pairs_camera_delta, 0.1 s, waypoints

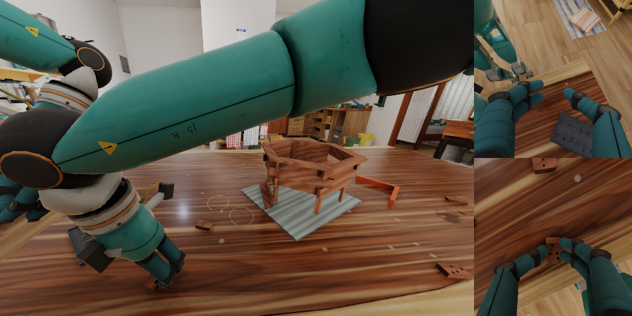R -134 187 269, 8 83 55, 94 12 -33, 16, tips 0 -16 145, 12 17 147, -12 17 147. L -298 66 212, -16 95 -25, -96 -9 27, 30, tips 0 25 144, 12 -23 145, -12 -23 145. Base. Head -5 20. Camera 321, 0 -94 -34

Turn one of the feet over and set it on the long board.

R: position x=-2 y=-2 z=-4 rotation rx=+2.5 ry=-12.5 rz=-5.1 grip=-14 thumb thumb_x=+0 thumb_y=+13 thumb_z=-6 index index_x=+0 index_y=-11 index_z=-4 middle middle_x=+0 middle_y=-11 middle_z=-4 | L: position x=+7 y=+10 z=+1 rotation rx=-4.5 ry=-11.1 rz=-3.0 grip=+10 thumb thumb_x=+0 thumb_y=+5 thumb_z=+1 index index_x=+0 index_y=-6 index_z=+1 middle middle_x=+0 middle_y=-6 middle_z=+1 | base forward=+0 left=+0 turn_left=+0.0
